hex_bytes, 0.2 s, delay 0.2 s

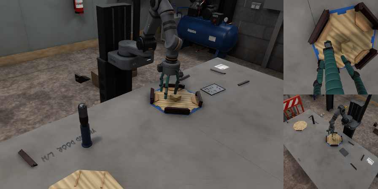R 174 640 1078, 0 100 0, 30 0 95, 81. Base. Camera 715, 2 52 85, 100 -4 0

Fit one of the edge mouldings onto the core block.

72D9BE8008087FF3D2760800800800
